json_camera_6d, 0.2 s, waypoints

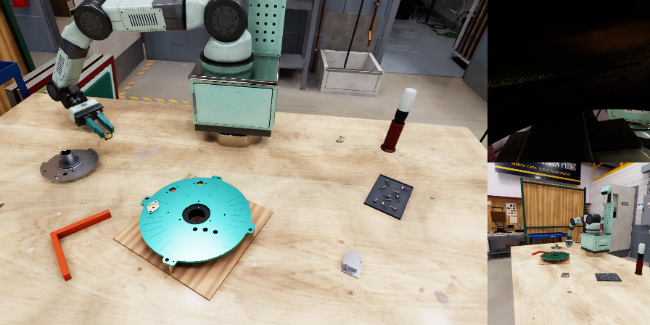R -459 -107 1032, 74 65 -17, 59 -50 64, 27. Camera 600, 3 -78 -62
{"arm": {"position": [-0.459, -0.107, 1.032], "rotation": [-0.334, 0.571, 0.750, 0.586, -0.498, 0.639], "gripper": 0.027}}

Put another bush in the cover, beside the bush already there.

{"arm": {"position": [-0.459, -0.105, 1.034], "rotation": [-0.334, 0.571, 0.750, 0.586, -0.498, 0.640], "gripper": 0.026}}
